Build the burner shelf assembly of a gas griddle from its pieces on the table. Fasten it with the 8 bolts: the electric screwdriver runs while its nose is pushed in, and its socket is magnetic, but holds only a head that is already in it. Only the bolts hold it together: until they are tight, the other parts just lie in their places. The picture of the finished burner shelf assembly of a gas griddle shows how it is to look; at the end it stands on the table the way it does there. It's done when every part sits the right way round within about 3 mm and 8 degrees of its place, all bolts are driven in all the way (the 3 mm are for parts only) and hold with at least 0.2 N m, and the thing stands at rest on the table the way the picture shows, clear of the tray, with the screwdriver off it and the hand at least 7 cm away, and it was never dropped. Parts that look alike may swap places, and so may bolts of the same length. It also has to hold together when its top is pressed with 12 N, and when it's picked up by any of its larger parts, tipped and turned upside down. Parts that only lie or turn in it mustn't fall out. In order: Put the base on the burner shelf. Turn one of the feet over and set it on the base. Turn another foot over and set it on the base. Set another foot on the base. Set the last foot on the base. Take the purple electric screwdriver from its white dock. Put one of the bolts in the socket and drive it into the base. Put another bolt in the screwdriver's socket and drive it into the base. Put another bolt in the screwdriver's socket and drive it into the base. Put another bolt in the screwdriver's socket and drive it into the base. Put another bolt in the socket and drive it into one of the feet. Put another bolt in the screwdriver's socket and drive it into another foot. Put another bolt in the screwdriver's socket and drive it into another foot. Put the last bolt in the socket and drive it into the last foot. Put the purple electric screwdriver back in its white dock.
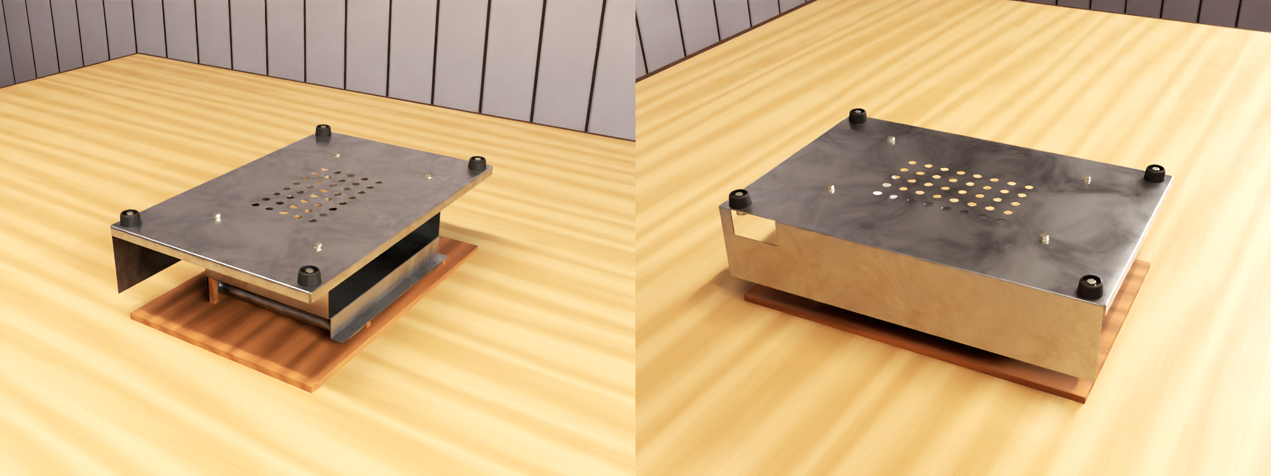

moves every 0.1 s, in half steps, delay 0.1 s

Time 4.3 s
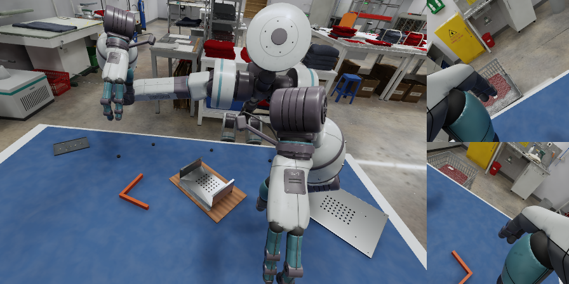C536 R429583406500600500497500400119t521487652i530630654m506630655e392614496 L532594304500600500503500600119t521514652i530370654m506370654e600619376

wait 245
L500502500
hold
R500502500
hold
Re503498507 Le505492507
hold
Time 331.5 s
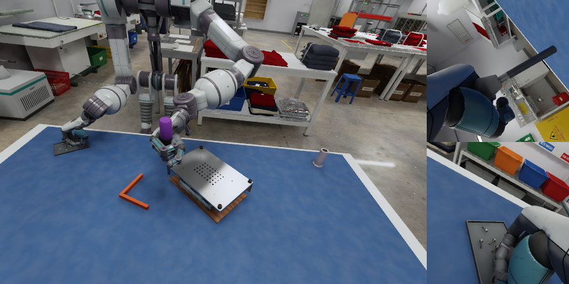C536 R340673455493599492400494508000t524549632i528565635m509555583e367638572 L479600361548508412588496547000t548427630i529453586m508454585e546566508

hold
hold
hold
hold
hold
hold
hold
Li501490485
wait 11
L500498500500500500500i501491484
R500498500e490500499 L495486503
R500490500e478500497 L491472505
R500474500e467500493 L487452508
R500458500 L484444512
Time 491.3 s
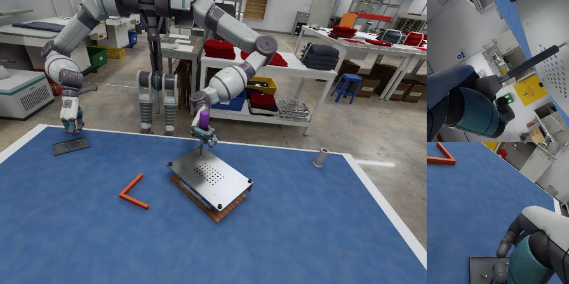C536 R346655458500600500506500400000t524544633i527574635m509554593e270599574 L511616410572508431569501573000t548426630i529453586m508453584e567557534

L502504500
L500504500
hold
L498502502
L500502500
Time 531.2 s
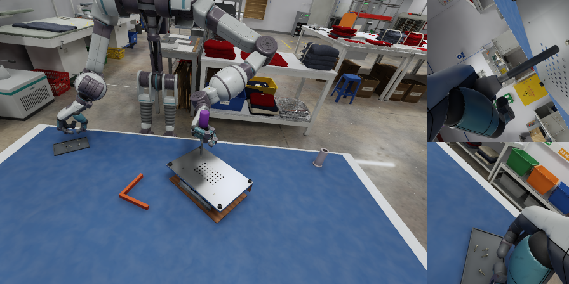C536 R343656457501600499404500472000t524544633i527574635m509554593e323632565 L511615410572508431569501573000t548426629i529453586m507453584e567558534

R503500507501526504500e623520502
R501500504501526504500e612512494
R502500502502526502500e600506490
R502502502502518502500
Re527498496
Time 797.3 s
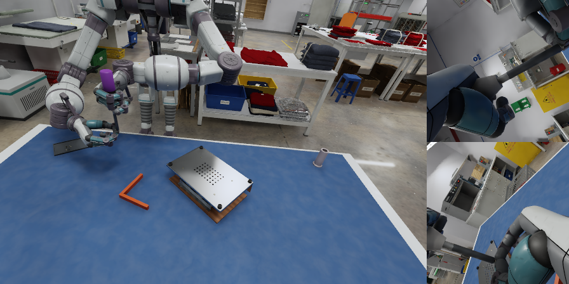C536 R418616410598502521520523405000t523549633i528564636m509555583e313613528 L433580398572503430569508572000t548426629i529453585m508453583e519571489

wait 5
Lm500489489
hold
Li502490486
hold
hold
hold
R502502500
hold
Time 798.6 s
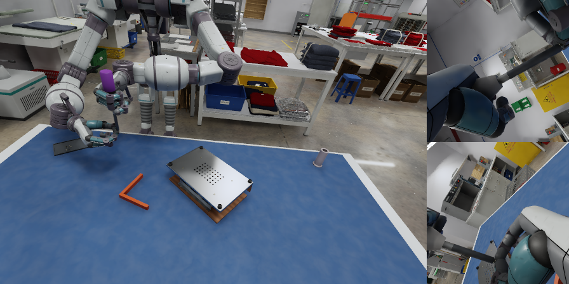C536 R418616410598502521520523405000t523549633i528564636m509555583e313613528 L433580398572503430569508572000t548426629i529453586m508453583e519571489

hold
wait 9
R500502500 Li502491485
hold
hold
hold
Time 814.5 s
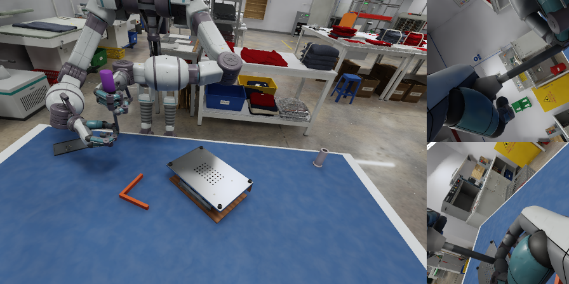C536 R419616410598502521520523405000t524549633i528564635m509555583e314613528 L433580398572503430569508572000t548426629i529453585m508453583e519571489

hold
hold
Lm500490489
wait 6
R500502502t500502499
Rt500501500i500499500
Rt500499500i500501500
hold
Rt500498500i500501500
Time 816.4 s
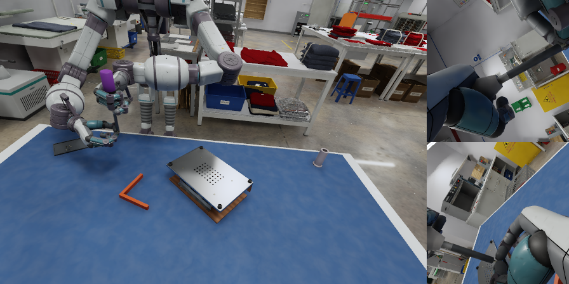C536 R419616410598502521520523405000t524544633i527570636m509555584e314613528 L433580398572503430569508572000t548426629i529453585m508453583e519571489

R500500500i500501500m500500506
R500504500 L500490502
R500508500 L502480500
R498512502500500502500 L511470496
R493512503497500504500 L524468489
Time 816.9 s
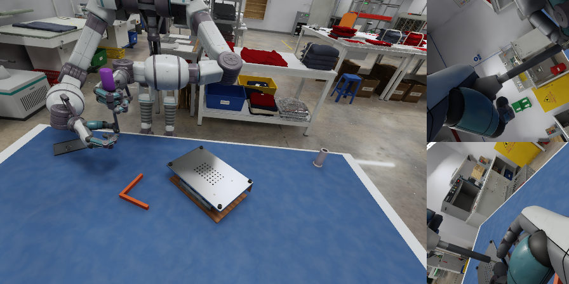C536 R419617410598502521520523405001t524543633i527574636m509554592e314614528 L433578398572503430569508572000t548426629i529453585m508453583e520570489

R482508510493500509500 L550468477i502490486e539472508
R469504518488500514500 L572474466
R450496527480500523500 L587490458
R435492533475500531500m499500501 L591512459e558478533
R424492537472500536500 L589528460
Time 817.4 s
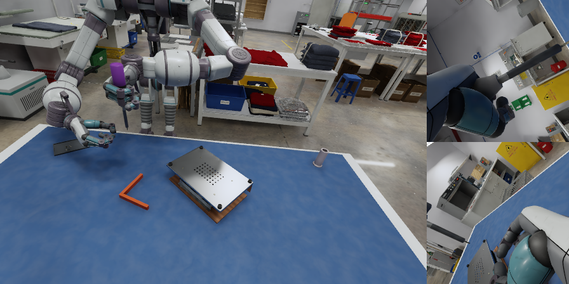C536 R412619413597515520517517403001t524543633i527574636m509554592e307612532 L447572391572503431569508572000t548426629i529453585m508453583e530565493

R419494541474498539500 L585534460
R419504543480498540500 L585542460e542494532
R421510543484500540500 L587540458
R423516541490502541500 L587540458
R426520540494502542500 L587542460e531492525
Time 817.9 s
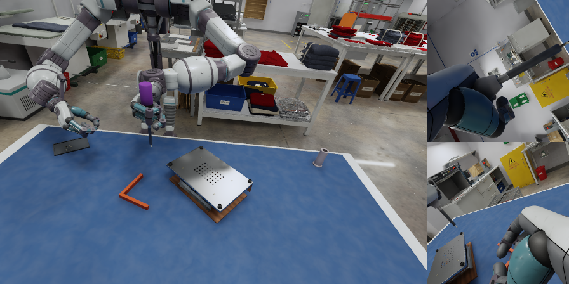C536 R391621423585550513514501401001t524543633i527574636m508554593e283600541 L469581380572503431569508572000t548426629i529453585m508453583e541562501

R428524538496504542500 L587540460
R428528538496504542500 L587536458500500502500
R430532538496502542500 L585540460e517496519
R430536536496502540500 L585540460
R432538537496504540500 L585540460
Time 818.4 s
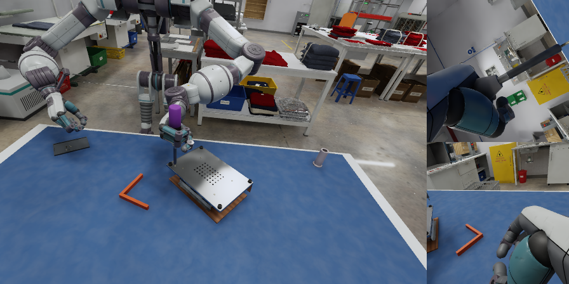C536 R373628432564576507510500401001t524543633i527574636m508554593e268588549 L490591371572502431569508572000t548426629i529453585m508453583e547562507

R434544539498504540500 L585544460
R436544537498502538500 L585540460e505500505
R438546535498502538500 L585536460502500502500m500489490
R439552534498504538500 L578540463
R441552532499504536500 L569540468
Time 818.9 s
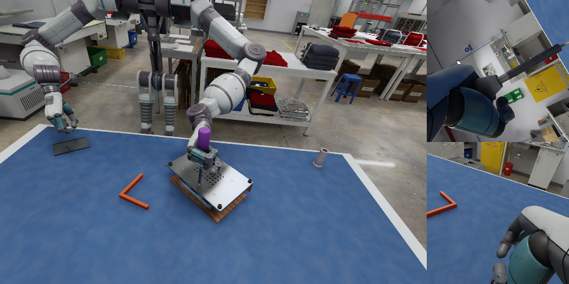C536 R352641442531595502507500400001t524543633i527574636m508554593e261583558 L514602359573502431568508572000t548426629i529453585m508453583e548563509

R445548528499504532500e491494517 L556532476
R452544525498502530500 L541524482m500490489
R462538523499502524500 L528518486
R473528518499502518500 L520514491e497498493
R485512508 L511506496
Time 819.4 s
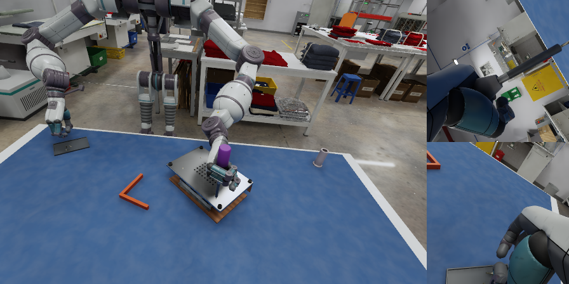C536 R337653449504600500504500400001t524543633i527574636m508554593e259582563 L528611353572502431568508572000t548426629i529453585m507453584e546566508

hold
R500500502 Li501491485
hold
hold
R500500500
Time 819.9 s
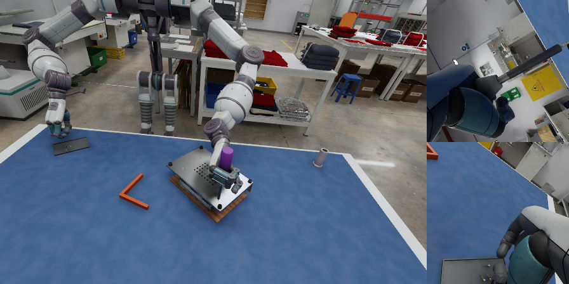C536 R335655450500600500503500400001t524543633i527574636m508554593e259582563 L530612352572503431569508572000t548426629i529453585m507453584e546565508

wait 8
Li502490486
hold
hold
Lm501490488
hold
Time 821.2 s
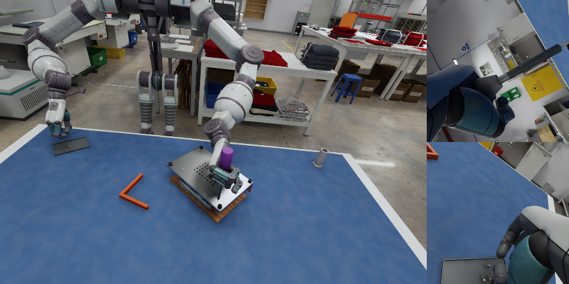C536 R335655450500600500503500400001t524543633i527574636m508554593e259582563 L530612352572503431569508572000t548426629i529453585m507453584e546565508

hold
Lm500490489
hold
hold
hold
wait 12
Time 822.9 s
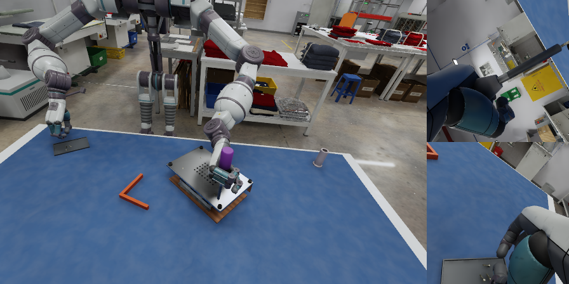C536 R335655450500600500503500400001t524543633i527574636m508554593e259582563 L530612352572503431569508572000t548426629i529453585m508453583e546565508

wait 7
Li502491485
hold
hold
hold
hold
hold
hold
Lm500489490
hold
hold
hold
hold
Lm500490489
Li501490486
hold
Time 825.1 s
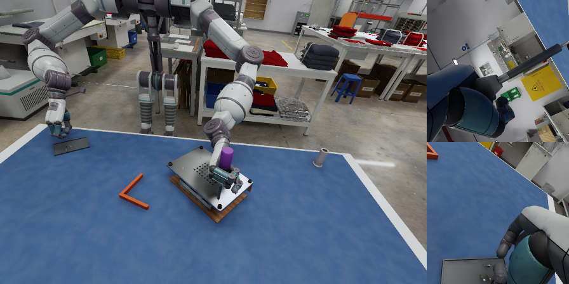C536 R335655450500600500503500400001t524543633i527574636m508554593e259582563 L530612352572503431569508572000t548426629i529453585m508453583e546565508

hold
hold
hold
hold
hold
hold
hold
Li502490486
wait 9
Lm501490489
L501498496
L503498490
L506498485
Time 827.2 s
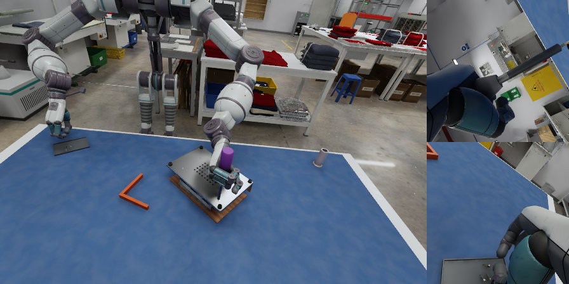C536 R335655450500600500503500400001t524543633i527574636m508554593e259582563 L530612352572503431569508572000t548426629i529453585m508453583e546565507

L507502483
L504504484
L501506492
L500502498
L500502502
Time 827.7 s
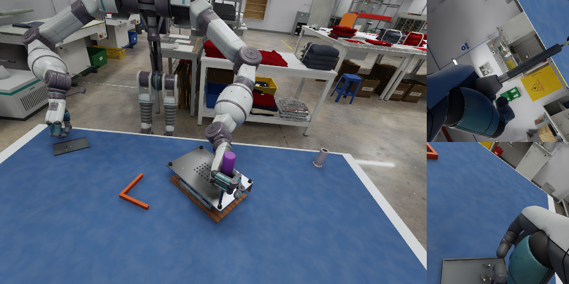C536 R335655450500600500503500400001t524543633i527574636m508554593e259582563 L531613348572503431569508572000t548426629i529453585m508453583e543566505

Li502491485m500490488
L500500500
L500500500
Lm500490489
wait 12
Li501490486
hold
hold
R500500500500500502500
hold
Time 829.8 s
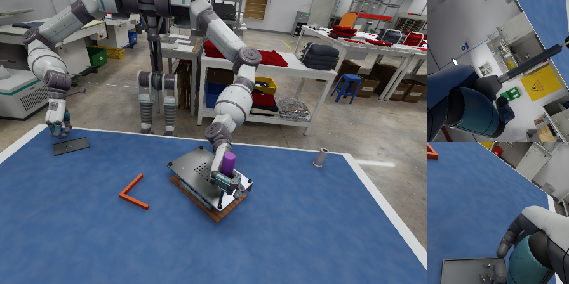C536 R335655450500600500503500400001t524543633i527574636m508554593e259582563 L531614348572503431568508572000t548426629i529453585m508453583e543567505

hold
Li502490486
hold
Lm500489490
hold
L500496500
L500494500
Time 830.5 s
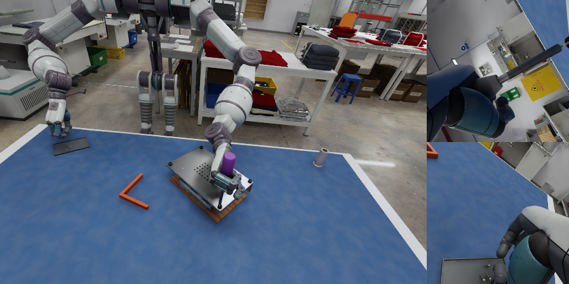C536 R335655450499600500503500400001t524543633i527574636m508554593e260582563 L531614348572503431569508572000t548426629i529453585m507453584e543567505

L502494498m500490489
hold
L502498500
L502498500
hold
hold
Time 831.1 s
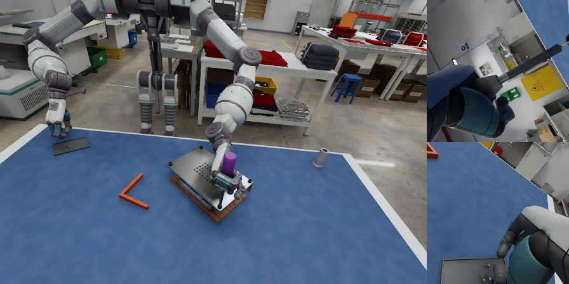C536 R335655450499600499503500400001t524543633i527574636m508554593e260582563 L532613348572503431569508572000t548426629i529453585m507453583e543566505

L500500500
L500502500
hold
L498502502
hold
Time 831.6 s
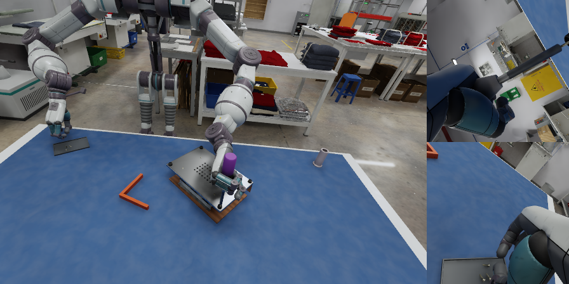C536 R335655450499600500503500400001t524543633i527574636m508554593e260582563 L532613348572503431569508572000t548426629i529453585m507453583e543567505

L500502500
hold
Lm501490489
hold
hold
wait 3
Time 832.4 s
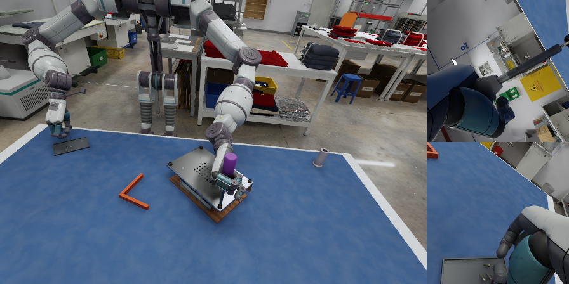C536 R335655450499600500503500400001t524543633i527574636m508554593e260582563 L532614348572504431569508572000t548426629i529453585m508453583e542567505

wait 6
Lm500490488
hold
hold
Lm500490489
hold
hold
Li502491485
hold
hold
L500498500
L500496500
L500494500
L498492500
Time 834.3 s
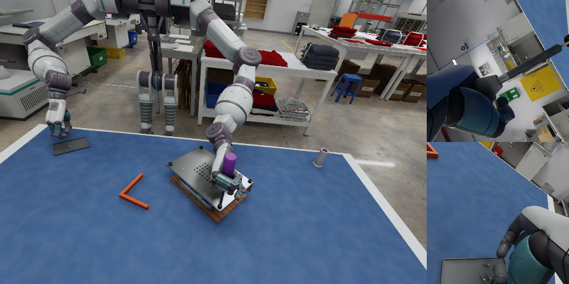C536 R335655450499600500503500400001t524543633i527574636m508554593e260583563 L532614348572503431569508572000t548426629i529453585m507453583e543567505

hold
hold
L500500502
hold
Li502490486
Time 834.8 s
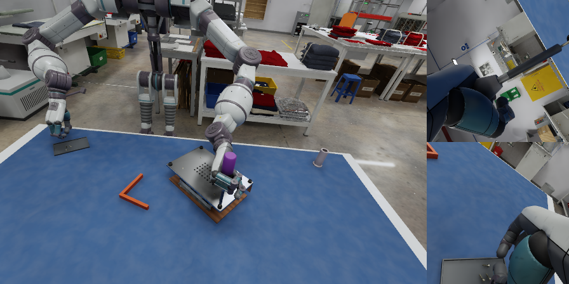C536 R335655450499600499503499400001t524543633i527574636m508554593e259582563 L531613348572503431569508572000t548426629i529453585m507453583e543566505

L502502500
hold
L500504502
hold
hold
L500502500
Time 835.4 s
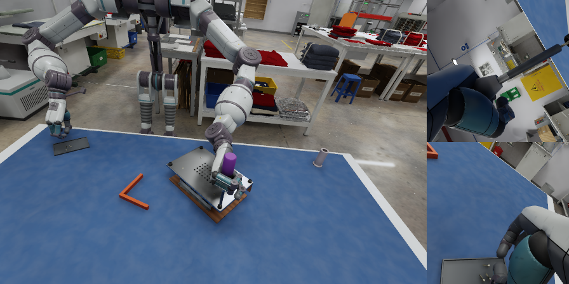C536 R335655450499600499503499400001t524543633i527574636m508554593e260582563 L532613348572503431569508572000t548426629i529453585m508453583e543567505

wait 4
Lm501489490
Li501490486
hold
hold
Lm500490489
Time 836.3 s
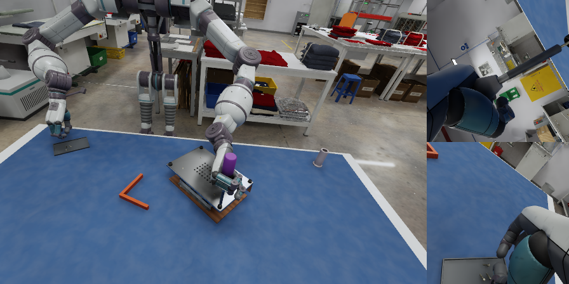C536 R335655450499600500503500400001t524543633i527574636m508554593e260582563 L532614348572503431568508572000t548426629i529453585m508453584e542567505

Lt499496498
hold
hold
Li502491485
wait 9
L500496500
L500494500
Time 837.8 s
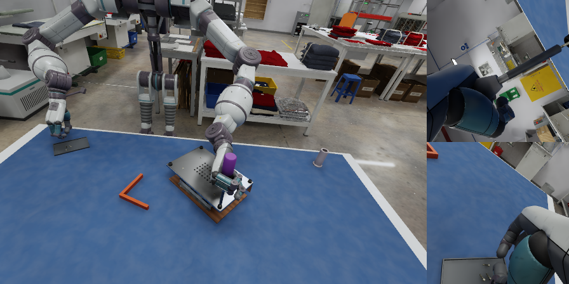C536 R335655450499600499503500400001t524543633i527574636m508554593e260582563 L532614348572503431568508572000t548426629i529453585m508453583e542567505

hold
L500490500
hold
hold
hold
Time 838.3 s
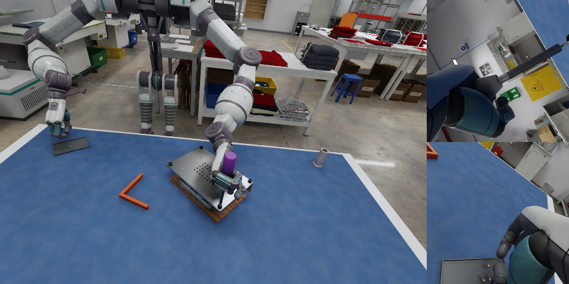C536 R335655449499600499503499400001t524543633i527574636m508554593e259582563 L532613348572503431569508572000t548426629i529453585m508453583e543566505

L500502500
hold
L500502502
L500502502
hold
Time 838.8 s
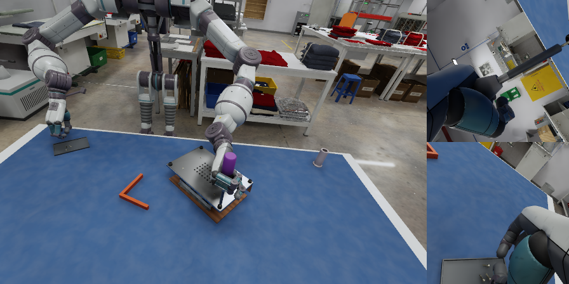C536 R335655449499600499503499400001t524543633i527574636m508554593e260582563 L532613348572503431569508572000t548426629i529453585m508453583e543567505

L500502500
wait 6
Lm500490488
hold
hold
hold
hold
hold
Lm501490489
L500500500
hold
hold
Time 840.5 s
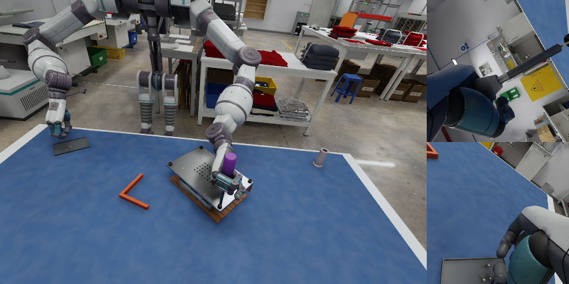C536 R335655450499600499503500400001t524543633i527574636m508554593e260582563 L532614348572503431569508572000t548426629i529453585m508453583e543567505

hold
Lm500490489
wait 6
L498498500
L498496500
L500494500
hold
hold
